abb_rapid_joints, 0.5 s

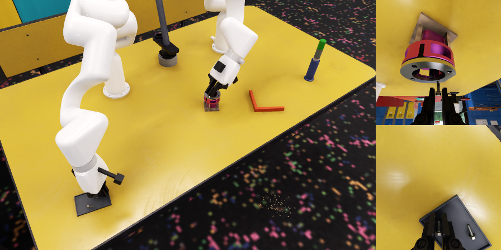R joints -6 37 -30 105 36 46 -98, 550 -614 795, 10 10 -99, 67 -75 -1, 10. L joints 32 10 8 132 75 30 64, 419 -43 873, 0 -66 -76, 100 0 0, 11. Camera 1148 -682 1674, -56 40 -73, 57 82 1
T_ROB_R: MoveAbsJ [-5.7,36.7,-30.0,105.2,36.1,45.7,-98.3], vmax, fine, tool0;
T_ROB_R: g_MoveTo 10.0;
T_ROB_L: MoveAbsJ [31.9,10.4,7.5,132.4,75.1,30.1,63.8], vmax, fine, tool0;
T_ROB_L: g_MoveTo 10.7;

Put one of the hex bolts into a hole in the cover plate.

T_ROB_R: MoveAbsJ [-5.9,37.1,-29.7,105.3,36.4,45.2,-98.7], vmax, fine, tool0;
T_ROB_R: g_MoveTo 10.1;
T_ROB_L: MoveAbsJ [31.8,11.5,7.7,132.3,76.6,29.6,62.0], vmax, fine, tool0;
T_ROB_L: g_MoveTo 0.0;
